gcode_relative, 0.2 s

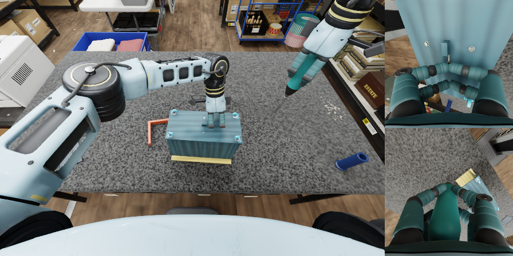R 455 -285 1158, 2 0 -100, -71 70 -2, 6, tips 22 -11 128, 19 12 129, -19 4 126, -19 -8 127. L 437 -94 944, -33 -14 -93, 94 -9 -32, 0, tips 19 6 109, 19 -7 109, -19 -5 110, -19 7 109. Base. Head 0 58. Camera 124 -2 1435, 53 0 -85, 0 -100 0

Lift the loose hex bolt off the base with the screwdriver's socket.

T1 G91 G1 X0.0 Y0.0 Z0.0 A0.0 B0.0 C0.0 S0.0
